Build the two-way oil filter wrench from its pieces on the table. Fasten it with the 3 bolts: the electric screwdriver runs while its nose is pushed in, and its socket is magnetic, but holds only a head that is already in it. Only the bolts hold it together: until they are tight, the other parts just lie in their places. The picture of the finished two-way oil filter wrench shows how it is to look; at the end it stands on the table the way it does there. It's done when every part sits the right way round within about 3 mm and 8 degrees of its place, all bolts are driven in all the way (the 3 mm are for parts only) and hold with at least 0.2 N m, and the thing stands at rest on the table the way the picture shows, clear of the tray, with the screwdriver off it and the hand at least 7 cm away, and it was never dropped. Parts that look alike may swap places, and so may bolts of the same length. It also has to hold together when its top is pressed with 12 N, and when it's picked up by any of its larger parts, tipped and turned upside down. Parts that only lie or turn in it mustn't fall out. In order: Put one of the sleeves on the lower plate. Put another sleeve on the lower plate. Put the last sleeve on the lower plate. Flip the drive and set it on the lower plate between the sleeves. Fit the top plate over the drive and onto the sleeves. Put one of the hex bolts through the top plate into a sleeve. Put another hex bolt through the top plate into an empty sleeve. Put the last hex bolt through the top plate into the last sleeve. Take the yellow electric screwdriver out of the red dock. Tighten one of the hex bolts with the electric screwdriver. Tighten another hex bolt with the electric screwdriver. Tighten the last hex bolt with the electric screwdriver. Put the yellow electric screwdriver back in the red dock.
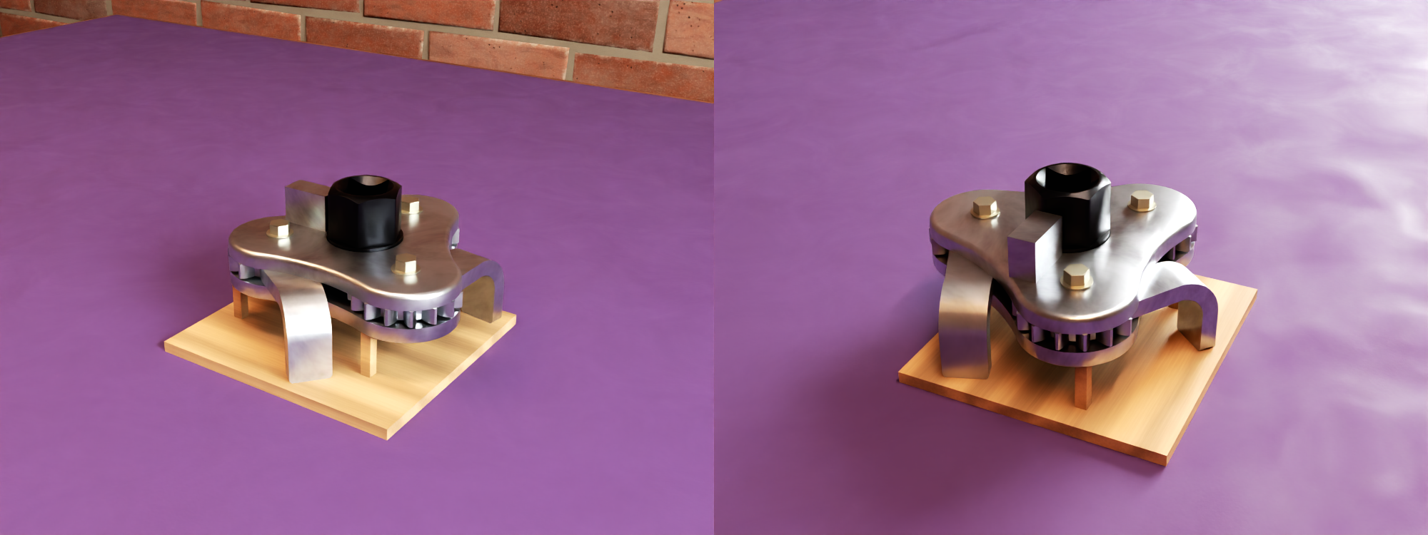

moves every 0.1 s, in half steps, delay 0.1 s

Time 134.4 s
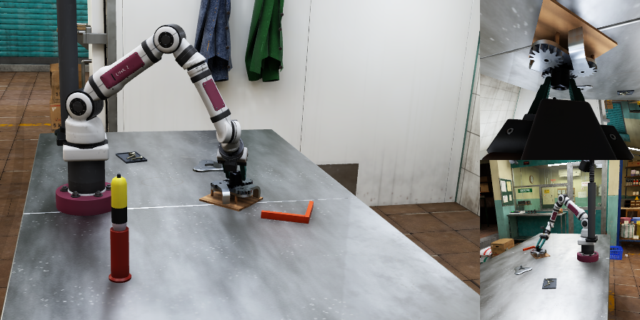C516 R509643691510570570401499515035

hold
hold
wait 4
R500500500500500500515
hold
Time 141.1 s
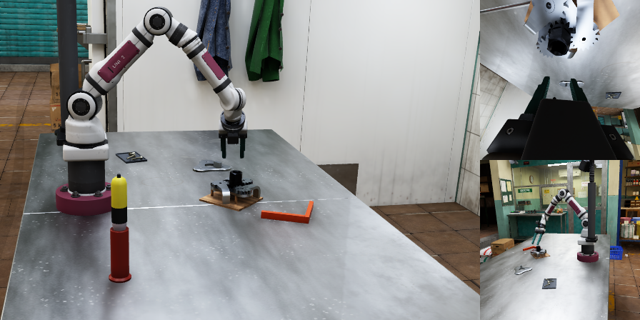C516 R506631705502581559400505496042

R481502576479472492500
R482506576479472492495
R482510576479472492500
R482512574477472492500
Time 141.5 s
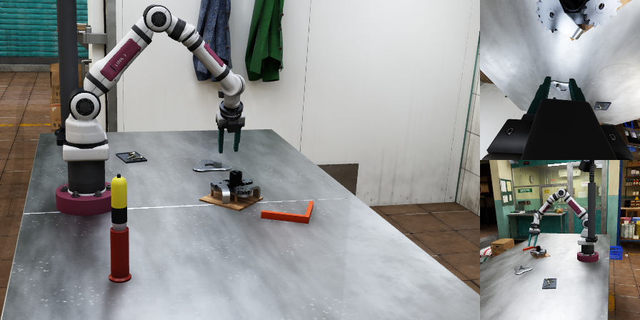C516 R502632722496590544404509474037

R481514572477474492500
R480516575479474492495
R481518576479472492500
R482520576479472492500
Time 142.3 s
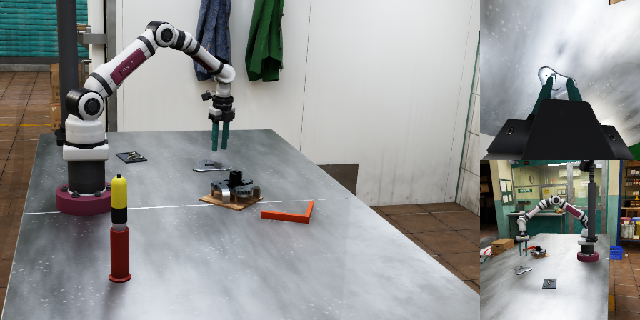C516 R494641753497600508423503436028

R492546544488484495500
R496542528493490498500
R498534513
R499522504
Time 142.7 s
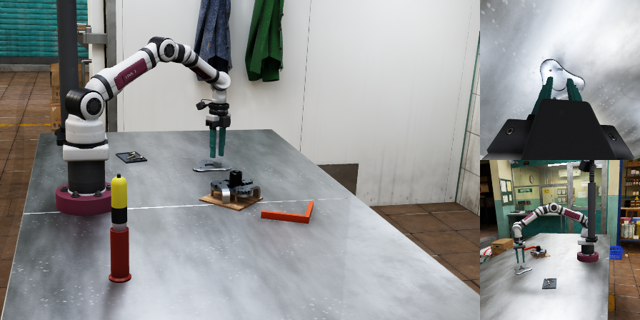C516 R492649762499600499431499428028

R501510502
hold
hold
hold
hold
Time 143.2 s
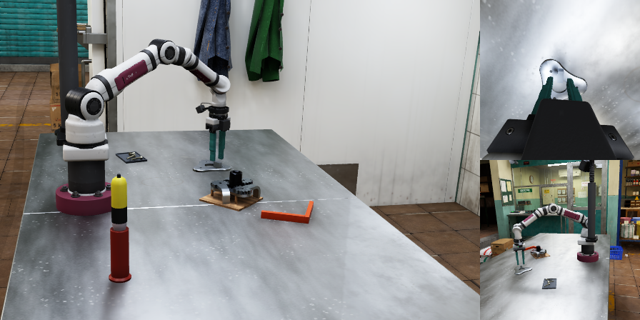C516 R492651762500600500431500428028

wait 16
R499508498
R499518498
R499522498
R500520500500498500500
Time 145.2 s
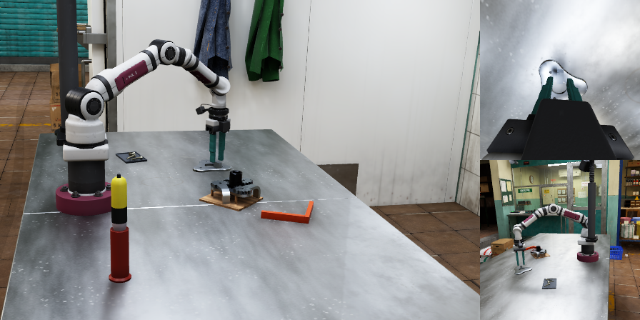C516 R492653762500600500431500428028

R500516500
R501512502
R500512500
R500510500
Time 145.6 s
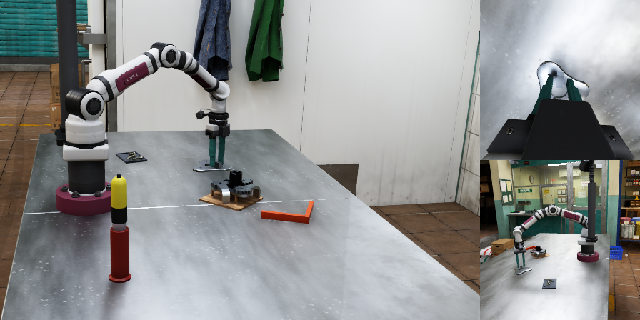C516 R492657762499600500431500427028

hold
hold
R500502500500500500472
hold
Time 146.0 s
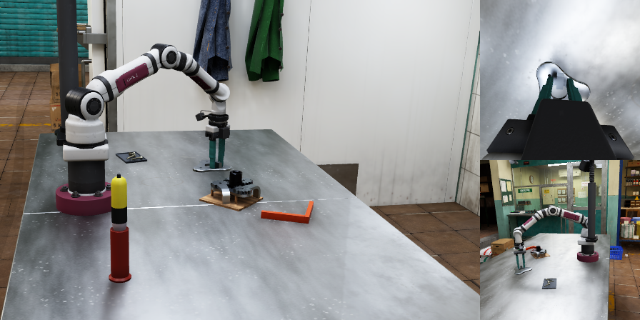C516 R492658762500600500431500427028

hold
hold
hold
hold
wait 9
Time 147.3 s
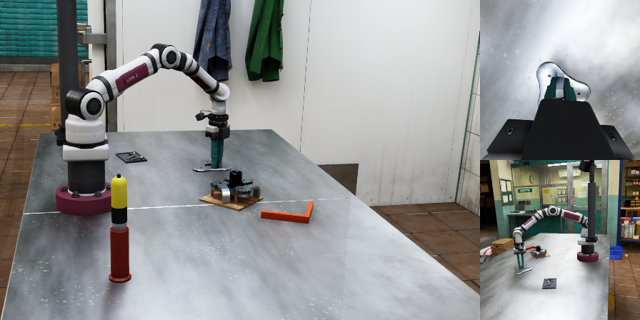C516 R492658762500600500431500427013

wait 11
R500498500
R501488502
R502474501501498498500
R511462501503490497500
R516458497503482497500
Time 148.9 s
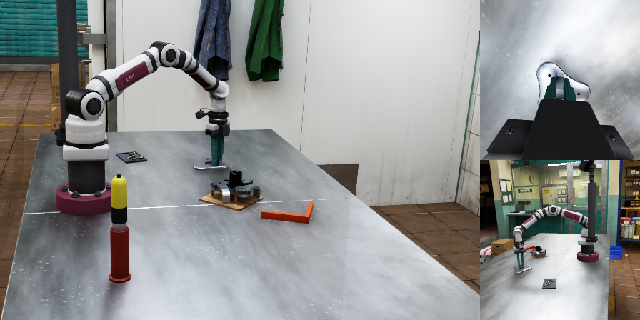C516 R493655762501600500433501426013

R520460490503474497500
R520466484503468497500
R522470481501464498500
R519472480501464498500
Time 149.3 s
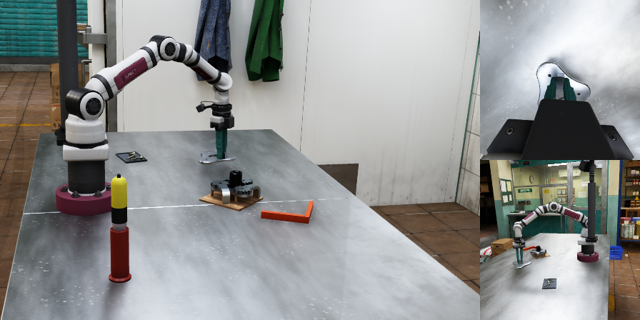C516 R497648759503600503450504414013

R519474478501464498500
R517476479499464498500
R514480477499464498500
R514480477499464498500
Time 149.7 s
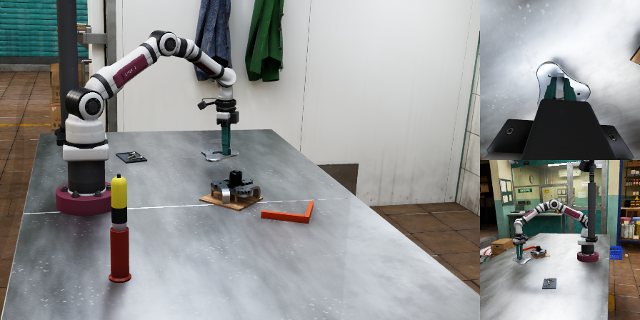C516 R501643754505600504476505403013

R514480475499464498500
R513480473499464496500
R513482473499464496500
R513484473498464499500
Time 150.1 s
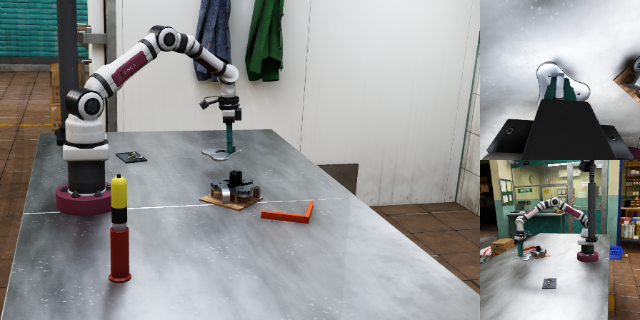C516 R504640749507600505503505400013

R513484473498464499500
R513484473497464497500
R511484474497464497500
R511486472496464499500
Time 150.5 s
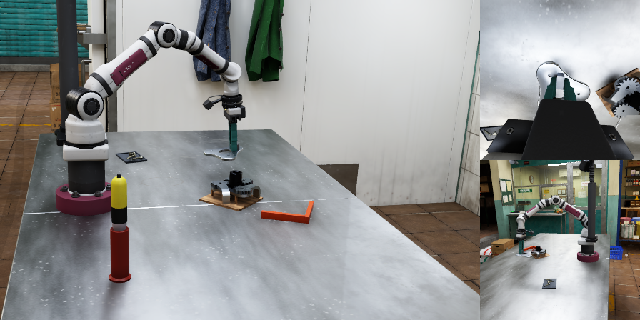C516 R507637743508600505531503405013

R509486472496464499500
R508486471498464499500
R508484471498464499500
R507484473495464497500
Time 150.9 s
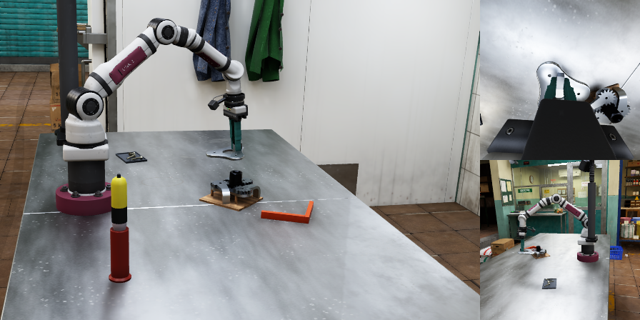C516 R509635737508600506555500417013

R507484473495464497500
R507486473496464499500
R506486471496464499500
R504488472495464497500
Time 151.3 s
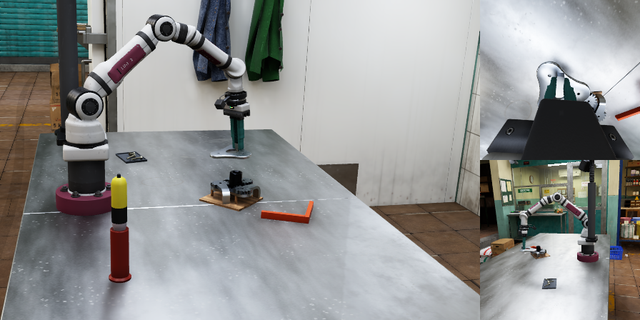C516 R511632731509599505576497435013

R504488472495464497500
R504488472496466499500
R504490470496466499500
R502492470494464500500
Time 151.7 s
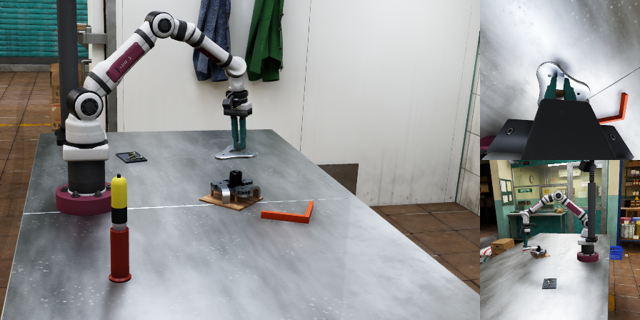C516 R512631725509599505590494458013

R500490473493464498500
R499492473495464497500
R498492471496464499500
R500490471494464500500
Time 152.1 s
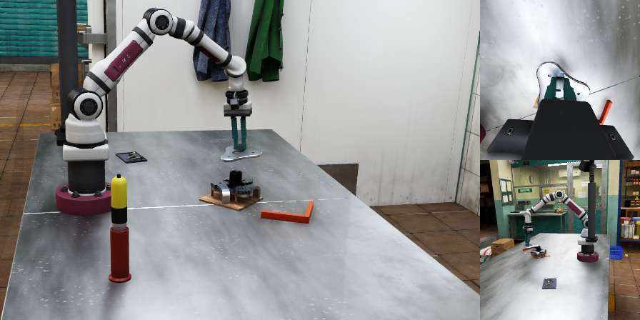C516 R512630719510599505598491485013

R500490471494464500500
R498492471494464500500
R495494470494464500500
R495494470493464498500
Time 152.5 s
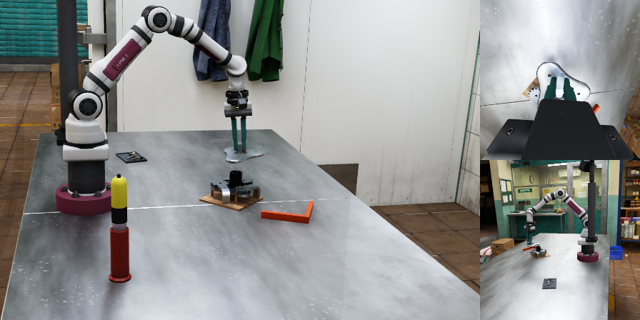C516 R512628713509599504599490512013

R495494470494464500500
R495494470494464500500
R494496471494464500500
R494496471494464500500
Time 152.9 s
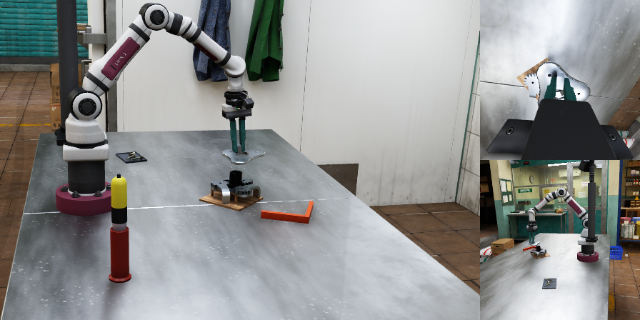C516 R511628707509600503592491539013

R491496469494464502500
R491498469494464502500
R489502470494464502500
R487504470494464502500
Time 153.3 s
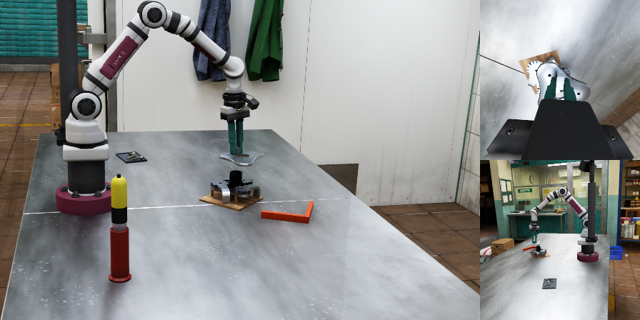C516 R509629700507600502577493563013

R486506473494466502500
R486508475495470504500
R483512478495476506500
R482516482495482506500
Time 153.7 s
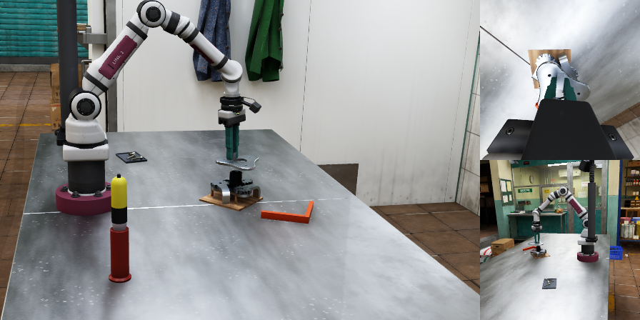C516 R506631695504600501560497580013

R486518487497490505500
R492516494499496502500
R498508499
hold
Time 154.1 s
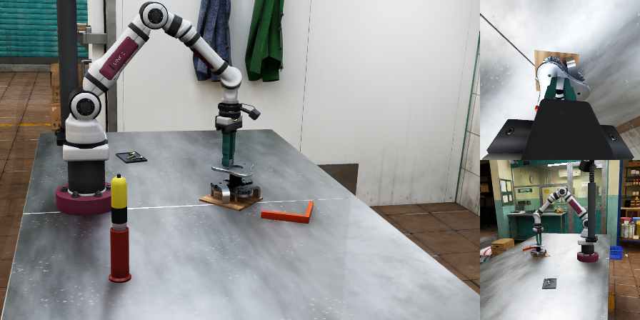C516 R503635693501600500554500584013

R500496500
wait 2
R500496500498500499500
hold
R500496500499500498500
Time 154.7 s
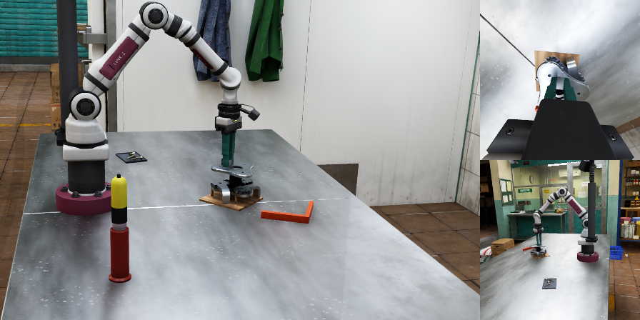C516 R503636693501600499555501584013

hold
hold
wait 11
R501498502499500496500
R501500502
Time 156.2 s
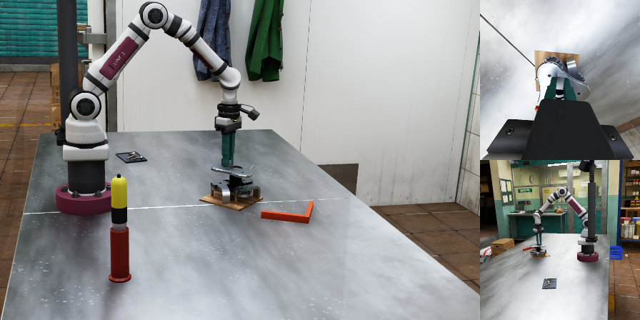C516 R503636693501600499555500584013

R500500500
R502502499
R502502499
R500502500
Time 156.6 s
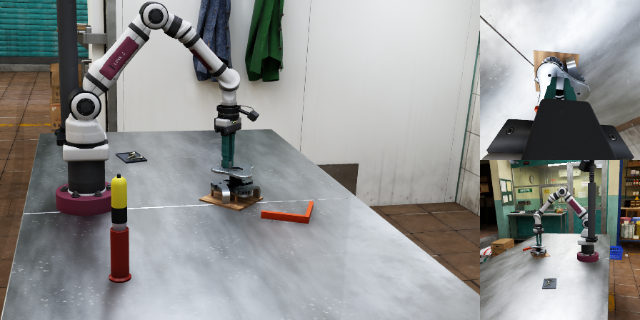C516 R503637693502600499555500584013

R500502500
R500504500
R500504500
R498506499
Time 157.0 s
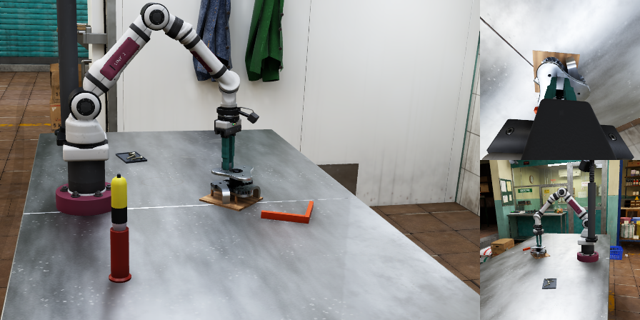C516 R503638693503600499554499584013

R499506498498500501500
R499508498498500501500
R500508500
R500508500
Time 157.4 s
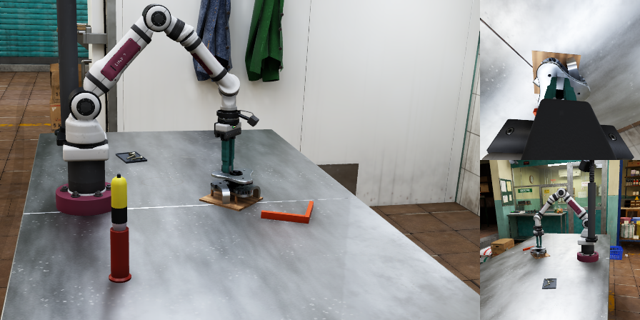C516 R503641693502600499554500584013

R498506499
R499506498
R500506500
R500506500
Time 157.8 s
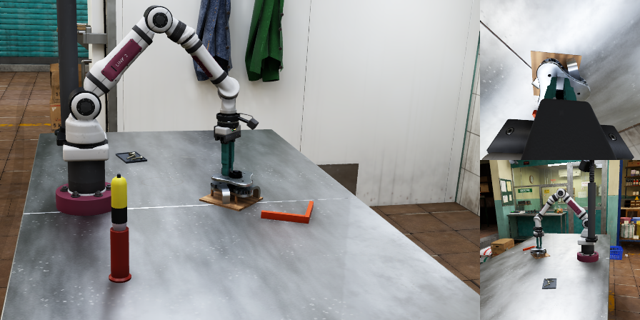C516 R503643693502600499554500584013

R500504500
R500502500
R500502500
R500502500
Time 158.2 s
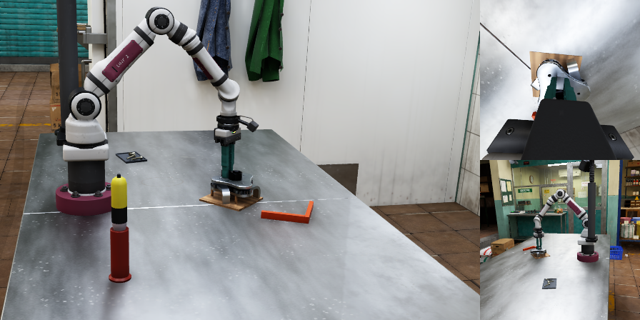C516 R503644693502600499554500584013

R500502500
hold
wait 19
R500498500
hold
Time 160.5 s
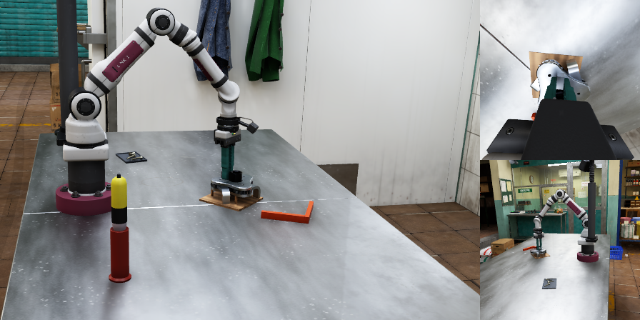C516 R503645693502600498554500584013

R500500500
R500500500500500500514
R500504500500500500511
hold
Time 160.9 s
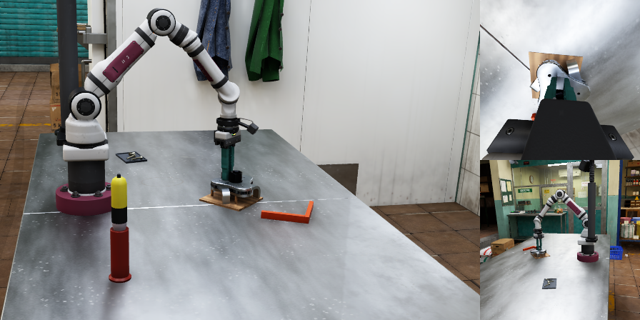C516 R503646693502600499554500584014

hold
hold
hold
hold
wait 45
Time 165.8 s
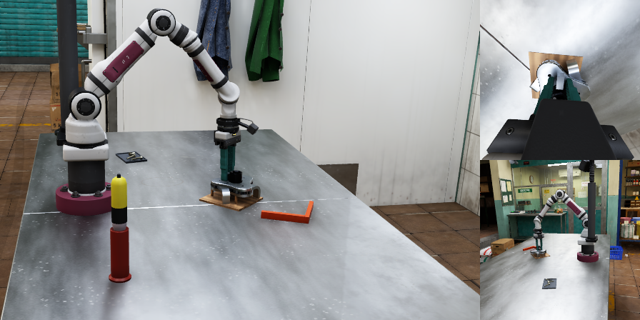C516 R503646693502600498554500584024

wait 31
R500496500
R499480498
R493460504500498500500
R483446520501494502500
R467444539501488504500
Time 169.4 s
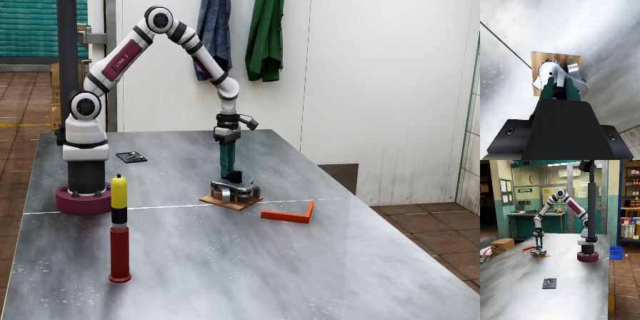C516 R503642693503600498554500584024

R450458556499482504500
R435474569500476506503
R429486577500474508500
R427492579502474508500
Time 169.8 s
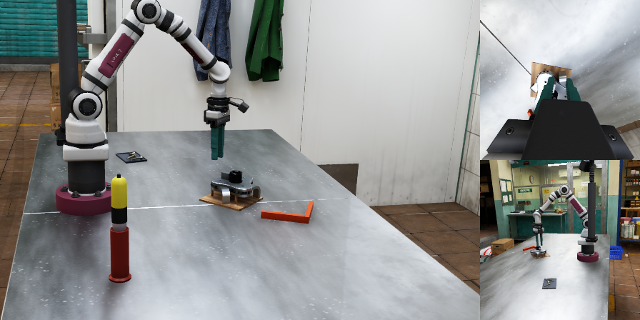C516 R493632704501600498543501590024

R427498579502474508496
R427502579502474508495
R425504580502472508500
R425506580502472508500
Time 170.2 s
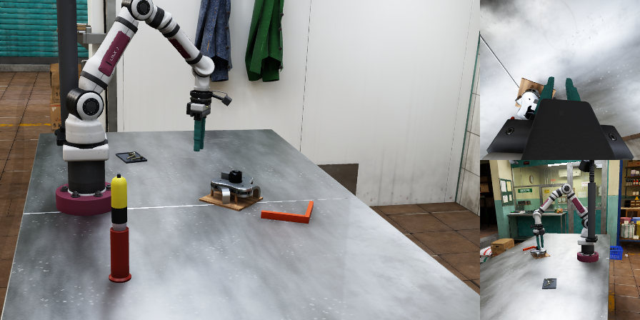C516 R478632721497600498525503597022

R427510579502474508500
R427512579502474508500
R427514579502474508500
R427516579502474508503
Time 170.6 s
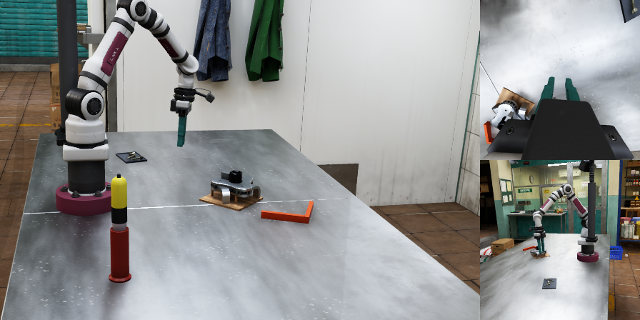C516 R462633738493600497505504600022

R430518581502474508500
R432518580504474507500
R431520576504476507495
R431522576502476508500
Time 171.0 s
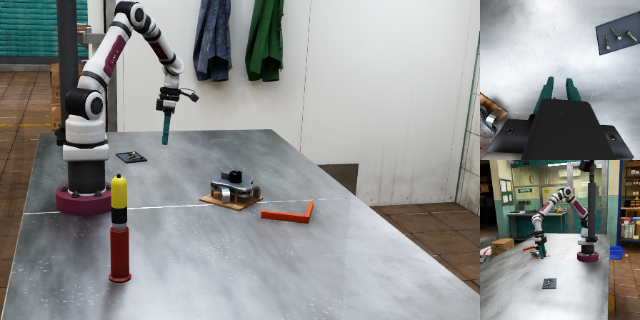C516 R447637754490599495485503599025

R431526576502474508500
R431532572502476508500
R434540567504478505500
R444546558504480505500
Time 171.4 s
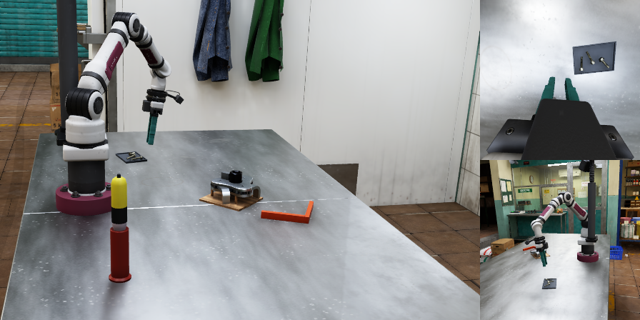C516 R433642770486599493467503595020

R460548541504486505500
R476546526503492503500
R491536513
R497524505
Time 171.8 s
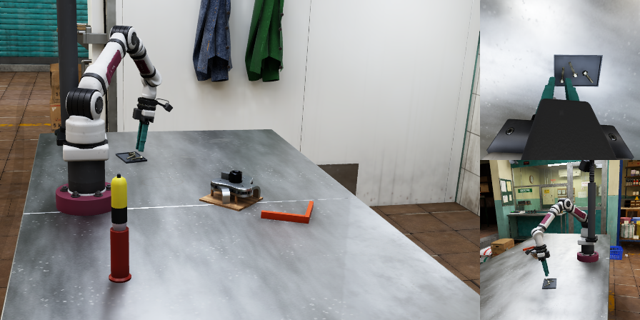C516 R424652779485598492457501590020

R501512502
hold
R500500500
hold
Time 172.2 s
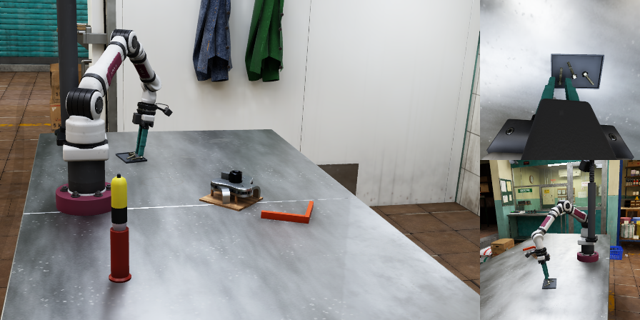C516 R424655780485598492457500590020

hold
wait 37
R500502500
R502506501500498500500
R502508501
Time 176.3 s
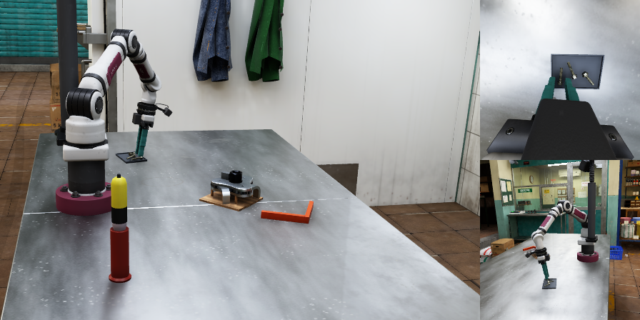C516 R424655780485599492457500590020

R502510501
R501510502
R501508502
R501506502
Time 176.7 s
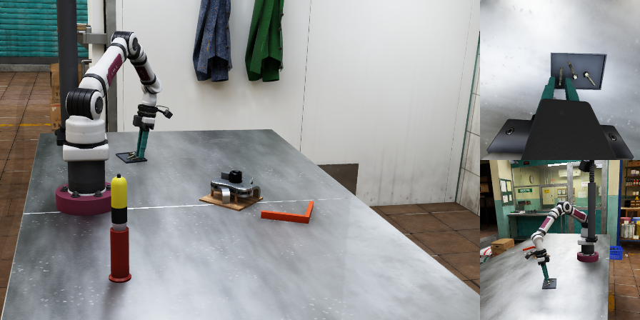C516 R424657780485598492456500590020

R500506500
hold
hold
R500500500500500500480
hold
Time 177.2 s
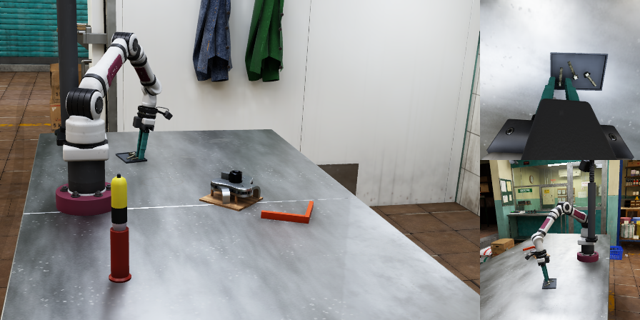C516 R424658780485599492456500590020

hold
hold
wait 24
R500496500
R502482499
